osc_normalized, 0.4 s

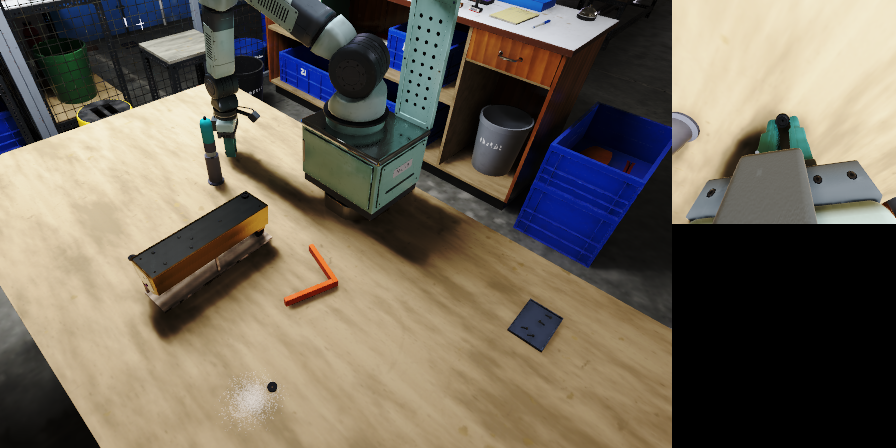R 125 -423 12, 0 0 -100, -70 -71 0, 18. Camera 754 585 790, -55 -48 -68, -69 72 4

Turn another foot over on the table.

[-0.017, 0.013, -0.001, -0.004, -0.002, 0.002, 0.30]
